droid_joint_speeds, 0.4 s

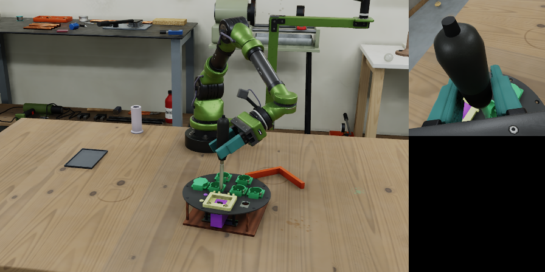R joints -28 37 7 87 -95 95 -86, 497 97 951, 43 -76 -49, -87 -50 0, 36. Camera 1726 242 1466, -92 -14 -36, -15 99 1

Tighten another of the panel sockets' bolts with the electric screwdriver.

[0.01, -0.01, 0.00, 0.00, 0.02, 0.00, 0.01, 1.00]
